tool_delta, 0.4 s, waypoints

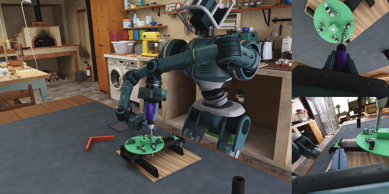R 14 490 1136, 80 19 -57, -58 0 -81, 2. L -1 361 949, -16 94 -31, 89 0 -46, 29. Base. Camera 584, -1 28 96, 100 5 0

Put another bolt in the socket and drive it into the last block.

R500500501500500500499 L500500500500500500471 B500500500
